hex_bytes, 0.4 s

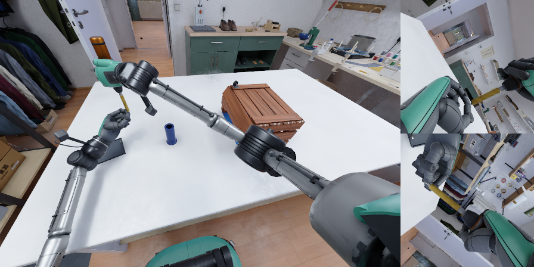R -273 206 469, -24 12 96, -96 15 -25, 0, tips 34 64 102, 20 39 66, 5 37 66, -9 34 62, -22 32 59. L -255 340 411, 84 -26 47, 48 -4 -88, 0, tips 18 -39 106, 19 -51 108, 7 -45 63, -10 -43 56, -22 -42 51. Base. Head -14 37. Camera 1243, 3 74 67, 100 -4 0

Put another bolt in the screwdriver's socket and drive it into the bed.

800800800800800800FFF800800800800800800800800800800800800800800800800800800800800800FFC800800800800800800800800800800800800800800800800800800800800
